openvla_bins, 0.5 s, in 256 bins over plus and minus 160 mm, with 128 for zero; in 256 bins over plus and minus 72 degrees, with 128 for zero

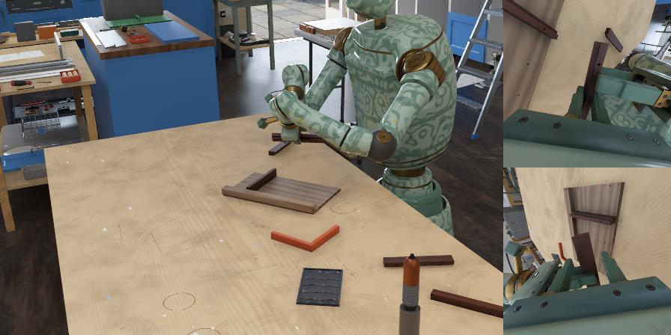R 113 -109 2071, -15 92 -36, 24 39 89, 52. L 145 -94 2052, 24 39 89, 15 -92 36, 15. Base. Camera 1598, -6 -92 -38

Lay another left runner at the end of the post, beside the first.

122 80 178 135 136 124 120 108 133 129 121 124 122 16 128 128 128
